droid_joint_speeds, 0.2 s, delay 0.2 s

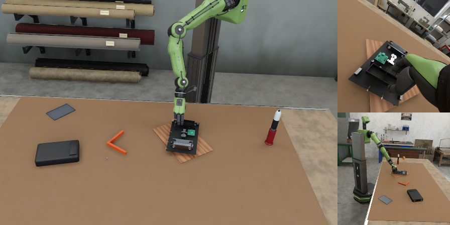R joints -52 59 73 -17 112, 135 -633 822, 1 6 -100, 47 -88 -5, 28, tips 16 26 124, 24 69 125, 7 69 125, -10 43 56. Torso joints 850. Base. Camera 888 -1853 1953, -45 66 -60, 80 60 4

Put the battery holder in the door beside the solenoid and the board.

[0.04, -0.02, -0.06, 0.04, -0.03, 0.86, 0.000, 0.000, 0.000, 0.000, 0.000, 0.000, 0.000, 0.000, 0.000, 0.000, 0.000, 0.000, 0.000, 0.000, 0.000, 0.00]
